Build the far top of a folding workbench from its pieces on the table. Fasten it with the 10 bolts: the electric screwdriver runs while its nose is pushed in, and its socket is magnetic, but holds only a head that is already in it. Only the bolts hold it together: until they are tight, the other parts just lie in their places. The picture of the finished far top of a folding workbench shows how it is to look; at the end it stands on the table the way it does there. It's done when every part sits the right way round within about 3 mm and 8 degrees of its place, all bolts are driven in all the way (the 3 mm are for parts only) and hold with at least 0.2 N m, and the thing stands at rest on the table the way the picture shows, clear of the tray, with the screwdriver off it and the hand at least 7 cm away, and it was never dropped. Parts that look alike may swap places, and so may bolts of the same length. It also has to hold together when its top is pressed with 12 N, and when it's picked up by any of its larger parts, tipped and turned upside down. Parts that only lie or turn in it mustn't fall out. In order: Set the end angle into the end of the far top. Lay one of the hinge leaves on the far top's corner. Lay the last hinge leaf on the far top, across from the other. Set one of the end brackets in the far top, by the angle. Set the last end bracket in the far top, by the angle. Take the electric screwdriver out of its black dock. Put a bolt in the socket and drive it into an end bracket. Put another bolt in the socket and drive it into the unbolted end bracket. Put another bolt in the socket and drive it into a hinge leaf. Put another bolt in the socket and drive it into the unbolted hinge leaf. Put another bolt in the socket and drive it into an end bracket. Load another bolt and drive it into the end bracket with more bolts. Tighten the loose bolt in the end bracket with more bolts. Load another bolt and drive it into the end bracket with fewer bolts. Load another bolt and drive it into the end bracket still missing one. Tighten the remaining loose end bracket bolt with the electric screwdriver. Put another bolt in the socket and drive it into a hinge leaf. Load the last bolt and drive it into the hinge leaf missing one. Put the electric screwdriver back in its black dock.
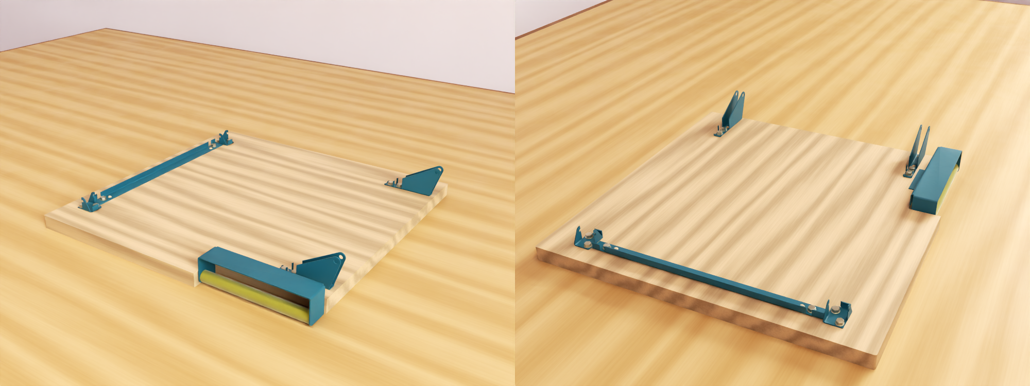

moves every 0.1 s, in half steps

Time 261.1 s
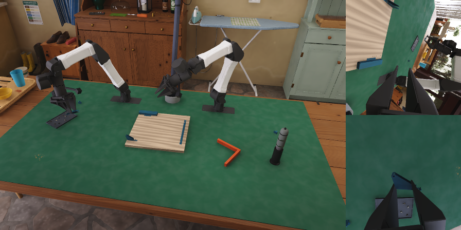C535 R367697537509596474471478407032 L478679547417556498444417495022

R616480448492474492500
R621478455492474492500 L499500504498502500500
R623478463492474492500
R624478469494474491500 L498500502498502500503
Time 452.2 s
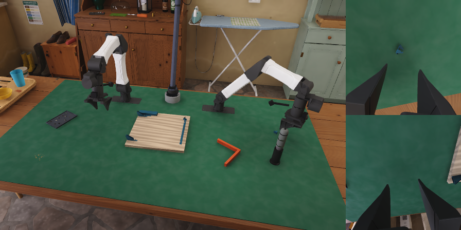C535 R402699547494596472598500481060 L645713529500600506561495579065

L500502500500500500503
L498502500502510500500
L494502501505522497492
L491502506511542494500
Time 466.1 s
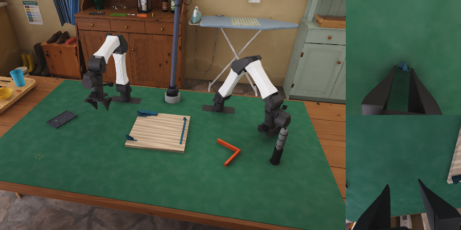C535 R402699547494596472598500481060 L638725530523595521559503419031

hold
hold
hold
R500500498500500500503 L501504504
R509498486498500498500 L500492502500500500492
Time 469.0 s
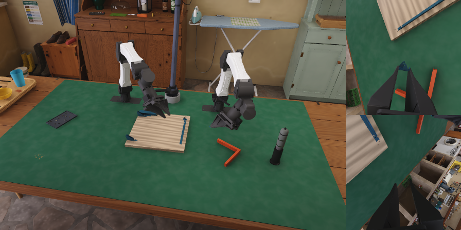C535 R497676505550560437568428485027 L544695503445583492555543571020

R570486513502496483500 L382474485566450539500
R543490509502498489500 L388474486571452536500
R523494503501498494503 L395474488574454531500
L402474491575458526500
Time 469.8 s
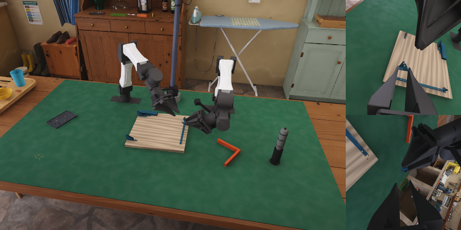C535 R506674506555557439562423485026 L511687500420557516505480598020

hold
hold
hold
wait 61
R507500496
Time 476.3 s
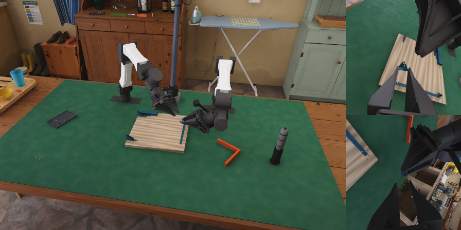C535 R506674506555557439562423485026 L510686500418555517503475597020

R510506492500500500500
R515512486500500502500
R520514479
R523514476
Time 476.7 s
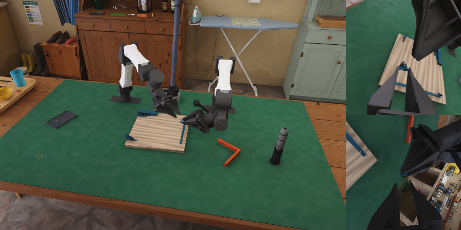C535 R508676505555557439563424485026 L510686500418555517503475597020

R522516479
R517516484
R512514489
R508508492
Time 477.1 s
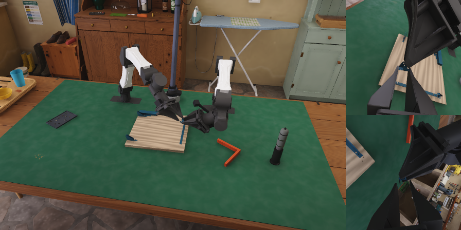C535 R511678502555557439563424485026 L510686500418555517503475597020

hold
hold
R505500497
R505500497498500498484
hold
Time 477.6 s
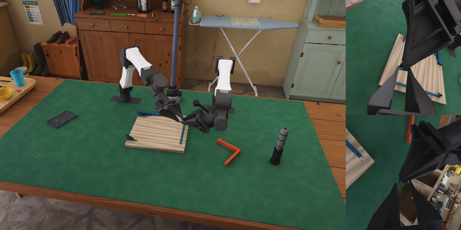C535 R511678501555557439563424485022 L510686500418555517503475597020

hold
hold
hold
R504502501500500500495
R504502501500500500504
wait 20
L496502501502500500515
L498502500502500500511
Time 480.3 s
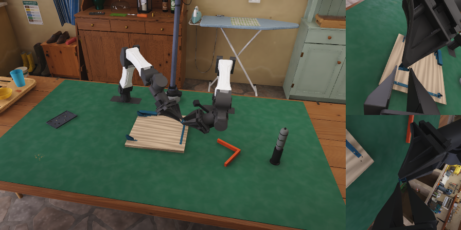C535 R511678501555557439563424486015 L510686500418555517503475597035

R500500500 L500500500
L500500500500500500500
hold
L508496498
L525490494
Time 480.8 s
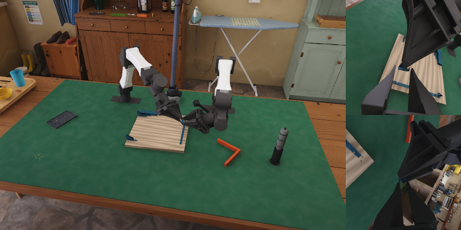C535 R511678501555557439563424486015 L510686500418555517503475597031

L535482492
L541478489
R502504502497494505500 L534482499493504497500
R503512503494486510500 L524492509484510493505
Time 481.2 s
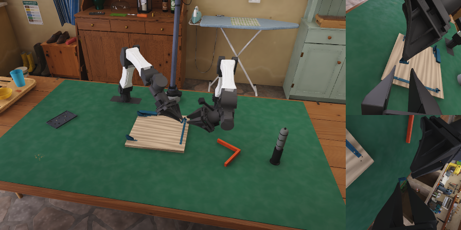C535 R511678501555557439564424486015 L516682499418555517503476597031

R501522504488472521500 L522508524467520489500
R502532508482456531500 L526516535447532483504
R500538508476442538500 L537520545436544477500
R497544507471432543500 L546522549428550473503
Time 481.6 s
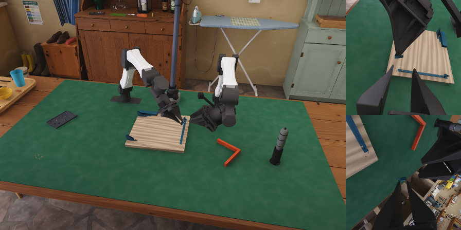C535 R511683502559560446575435509015 L520685504426566514519500598040

R495546505468428542500 L551526548430554468500
R495548503466428540500 L557528545431556466504
R494548501465426536500 L564528539433558464500
R493548497465424534500 L569528536437562463504
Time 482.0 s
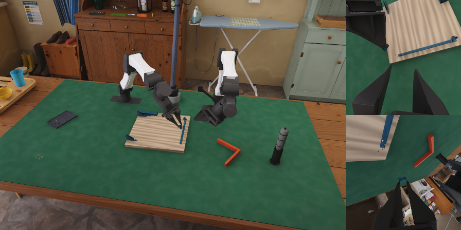C535 R510691503564566460575460553015 L529690512444583504552531579047

R497548497466424530500 L574528531442562459500
R497548495465422526500 L582528527445564457504
R501550494466422522500 L589526523449566454500
R503550493467426517500 L592526519454566451503
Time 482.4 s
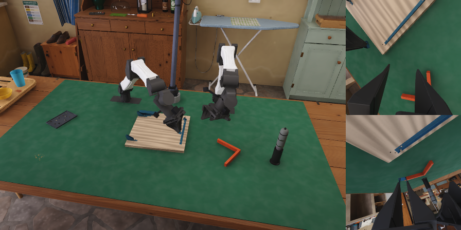C535 R510698502567570474551483585015 L541694516463593493581536546055

R503554495474440512500 L596526516462566447500
R503558495481456508500 L599526513470566445500
R501556496489474505500 L590522511479558451500
R499550496494486501500 L571516507488546462500
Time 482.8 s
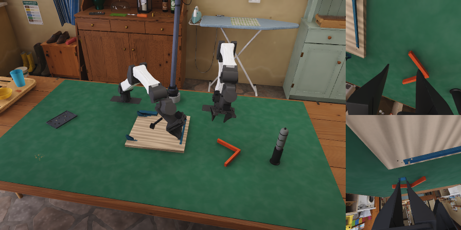C535 R511708502569571486518501598015 L559699519490598481600510499058

R498546498 L546508504492530475500
R498548502 L523504503497514486505
R498538502502500502500
L504500501500502498497
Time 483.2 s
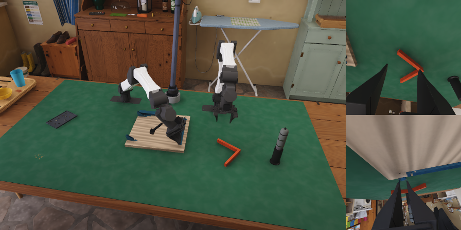C535 R511716502569572488516501599015 L564700520499598479599499487063

hold
hold
L502500502
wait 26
R500506498
R502506500498500498500
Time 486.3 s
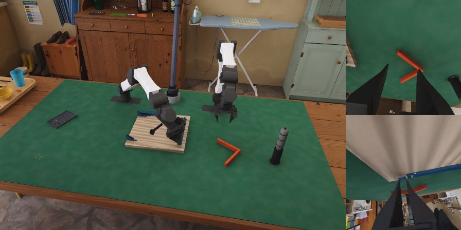C535 R511716502569572488516501599015 L564700520499598479599499486060

R504506501496498499500
R502504502
R502500500
R502504500
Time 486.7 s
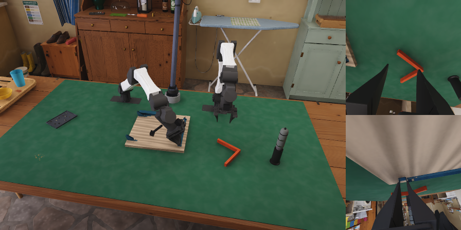C535 R511718502569571488515502599015 L564700520499598479599499486060

R502510502498498500500
R501514504498498502500
R497516505500500502500
R497520505501500504500
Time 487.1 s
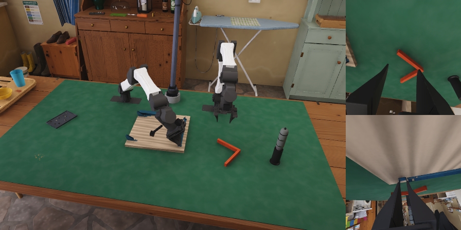C535 R511718502569571487515503599015 L564700520499598479599499486060

R497524507503500505500
R495524507
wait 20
R495522507
R498506502500500502500
R500490500500500500500
R496490501
R494492499498500502500
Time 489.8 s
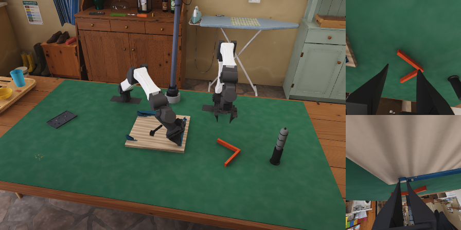C535 R510718502569571488516502599015 L564700520499598479599499486060

R495494497
R497496495
R497502497
R497508497
R495514497500502502500
R493516497
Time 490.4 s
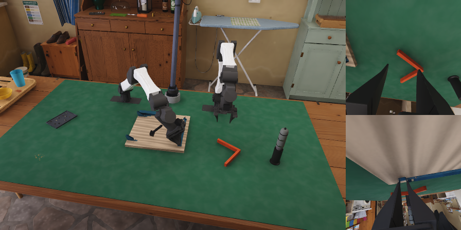C535 R510718502569571488515502599015 L564700520499598479599499486060

R492520500
R490522502503502503500
R490524502503502505500
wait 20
R494512499503502503500
R498494498500500500500
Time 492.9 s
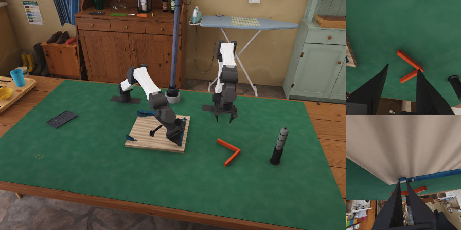C535 R510718502569571487515503599015 L564700520499598479599499486060

R498488498
R494494499500502502500
R493502497
R495508497
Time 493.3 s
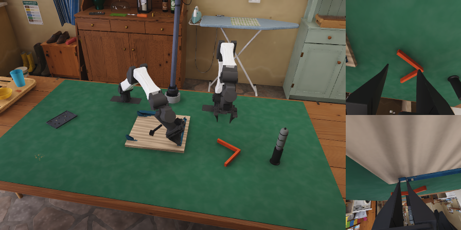C535 R510718502569572487516502599015 L564700520499598479599499486060

R495510497
R495510497
R496510499
R494514499500502502500
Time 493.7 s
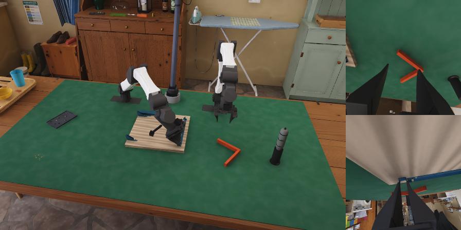C535 R510718502569571487516503599015 L564700520499598479599499486060

R491520498503502503500
R492522502
R490524502503502505500
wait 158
R492522502
R496508501500500502500
R497490497500500500500
R506492501
R510500500
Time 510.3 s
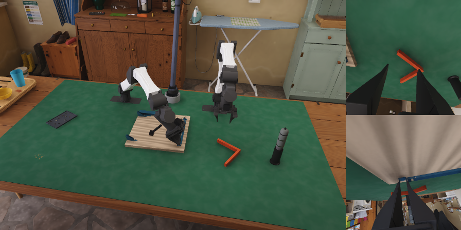C535 R511717502569571488515502599015 L564700520499598479599498486060

R508506498500500502500
R506508501
R506506501500500500500
R504510501
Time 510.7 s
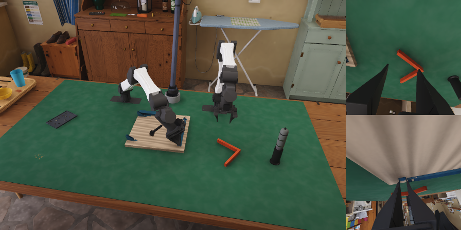C535 R511718502569571488516502599015 L564700520499598479599498486060

R503514503
R502518508502500502500
R500522508505500503500
R498526509
R498524511505500505500
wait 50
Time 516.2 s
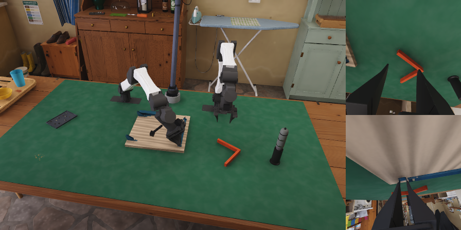C535 R511718502569571487516503599015 L564700520499598479599498486060

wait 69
R498522509
R499508504502500502500
R500490500500500500500
R505490503
R508492507
R505496503
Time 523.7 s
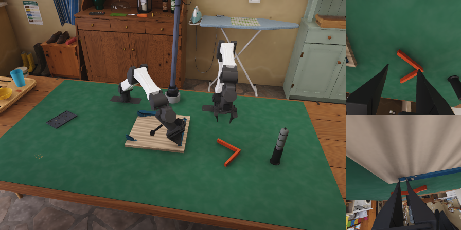C535 R512717502569571487516502599015 L564700520499598479599498486060

R502498502
R500506502
R500512502502500500500
R501514504502500502500
R501516506
R497520505503500503500
R498522509
R495524505
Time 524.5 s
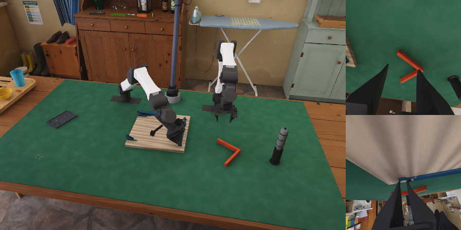C535 R512718502569571487516502599015 L564700520499598479599498486060

hold
R498524509505500505500
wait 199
R497520505 L503498497498498500500
R498510502502500502500 L511496483496494501500
R500502500500500500514 L523490466494488499500
R502502502500500500509 L547480443489478498500
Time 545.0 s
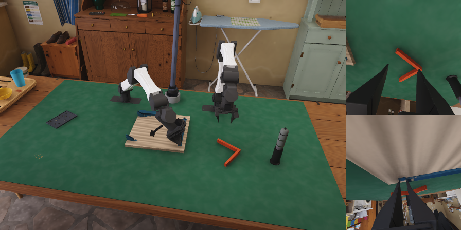C535 R512718502569571487516502599021 L566700518499598478599498489060

R500500500500500500500 L568472426485470499500
R503492503 L585466420482466500500
R500482500 L597464419481464498500
R500468500 L605464426481464498500
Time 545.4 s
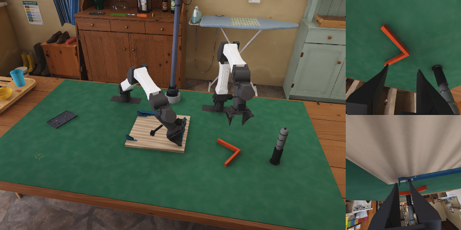C535 R511717502569571488516502599024 L579694505505595469600498508060

R502454500 L612464430481462498504
R496448499500502500500 L616466440481462496500
R487446495502506502505 L618466448483464496500
R464446483504514501500 L620466457483466496500
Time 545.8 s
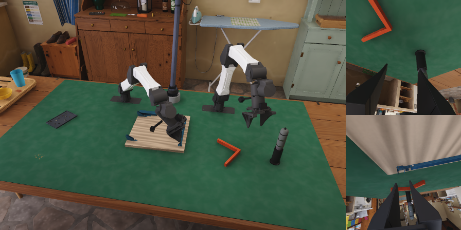C535 R510710502569571487517501599029 L598688495514591461595498530064

R438450469509526502500 L617468464485468495500
R407470461513536503500 L595474477487474497500
R391488460517544504500 L568484485491482496503
R383496460519546504500 L539492493495488497500
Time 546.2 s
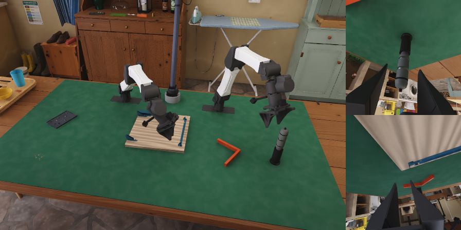C535 R497705496565574480535495594029 L614684490523587457590498544067

R380498465519548504503 L520496496498494498495
R377494472519550504500
R374492474519550502500
R371494479519552502500
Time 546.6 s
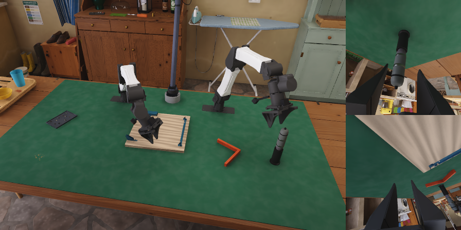C535 R476705490556578472560486579032 L616683490524587457589498546062

R371498483519552502504
R371500489521552502500
R374500495520552500500
R373496501518554498500
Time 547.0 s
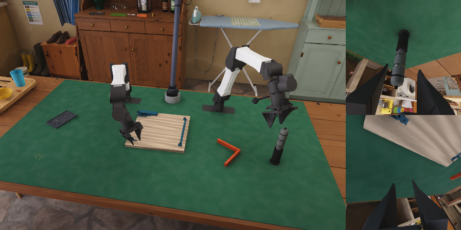C535 R454706488545582466581478554036 L616683490524587457589498546062

R372494506518554498505
R371494510518554498500
R372494514518556498500
R371494520518558498500
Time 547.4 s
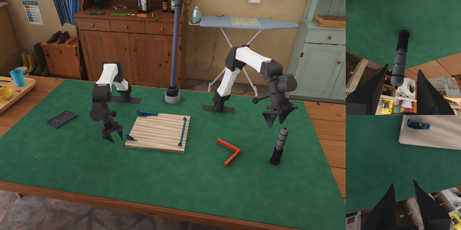C535 R432706489534586462593473523041 L616683490524587457589498546062

R374494524518558498504
R373496530518558498500
R377496537518558496500
R378496543518558496500
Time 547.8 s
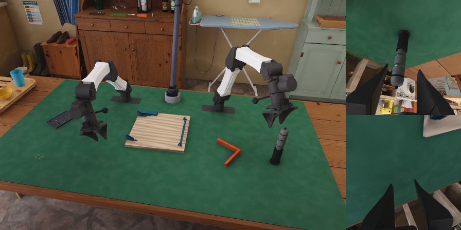C535 R410706493522590462595471487045 L616683490524587457589498546062

R381498547517558494504
R384498552517560494500
R388498559517562494500
R389496565518562496500
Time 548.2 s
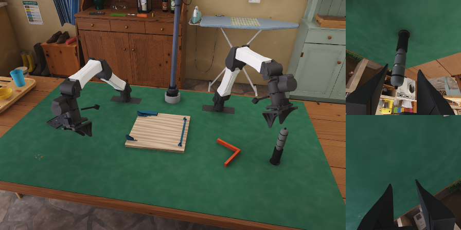C535 R390706501512593465583471452049 L616683490524587457589498546062

R392496569516562497505
R395496570515562495500
R400496575515562495500
R403496581515562495500
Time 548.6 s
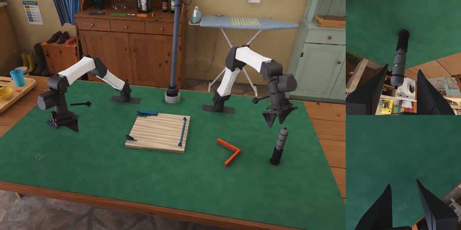C535 R372706513503596471559475423054 L616683490524587457589498546062

R406496586515564495504
R409498590515564495500
R414498595513564493500
R419498598513566493500
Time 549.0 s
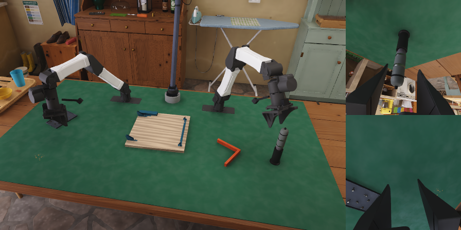C535 R356706527497598480526482405058 L616683490524587457589498546062

R422498601513566495504
R429498604515564495500
R433498607515564495500
R440496609513564495500
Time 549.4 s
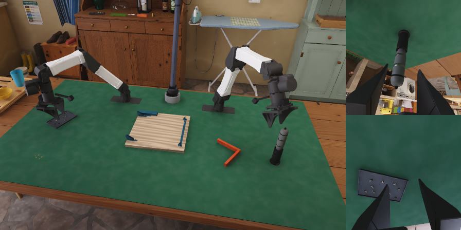C535 R343706545495599490487490401062 L616683490524587457589498546062

R447496606511560495503
R462496586509548496500
R475498563507534496500
R486498538504520499500
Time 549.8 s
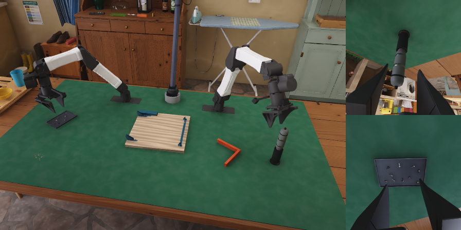C535 R335706560495600498459496409065 L616683490524587457589498546062

hold
hold
hold
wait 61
L503502493496500499500
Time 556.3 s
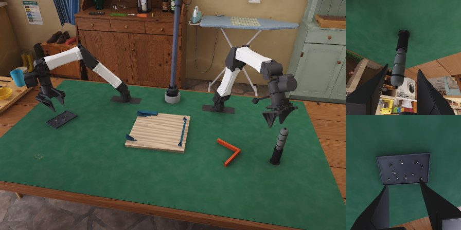C535 R334706562496600499455497411065 L616683490524587457589498546062

L502504483491500496500
L508510470479502490500
L516516449462502484500
L518520435448504477500
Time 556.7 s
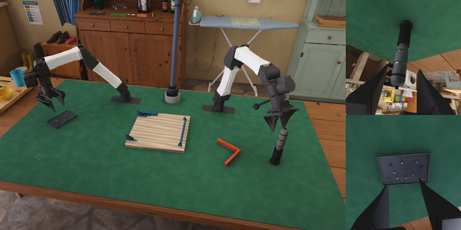C535 R334706562496600499455497411065 L618686483529578444589499546062

L520520432441504474500
L516522441446504477500
L514528452462502484500
L513530458
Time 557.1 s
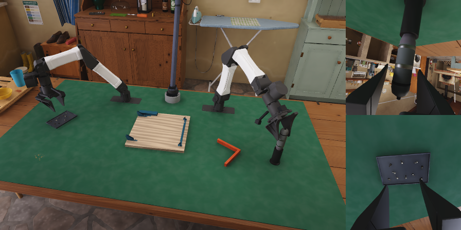C535 R334706562496600499455497411065 L622691473537555425590500544062

L514520460489500496500
L511520467
L507520476
hold
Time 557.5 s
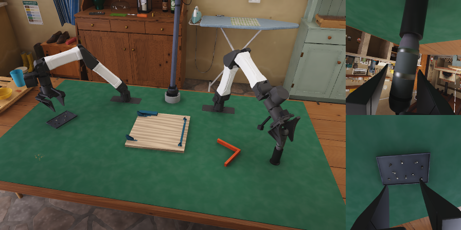C535 R334706562496600499455497411065 L624693468538552423590501544062

L500504490
L498498492498502498460
L499496494498502498460
L501498496498500500460
